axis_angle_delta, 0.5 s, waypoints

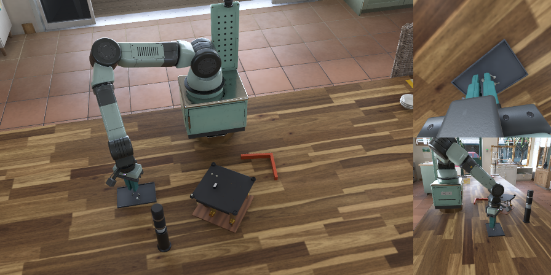R 289 -366 38, -4 3 -100, 48 88 0, 10. Camera 1272 -223 1213, -71 11 -70, 18 98 -3

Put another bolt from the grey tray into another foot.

position: -0.1 0.0 -2.2; rotation: 0.03 -0.01 1.00 0.9
